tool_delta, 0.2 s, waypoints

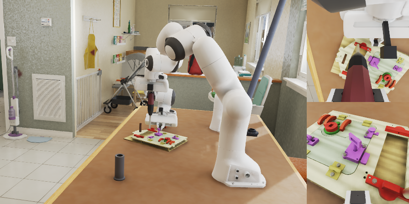R 63 551 1765, -14 50 -86, -99 0 16, 0. L 2 355 1762, 0 100 2, 99 0 -17, 34. Camera 590, 1 22 98, 100 -4 0

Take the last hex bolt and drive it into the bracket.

R499500500 L499501503500499500466
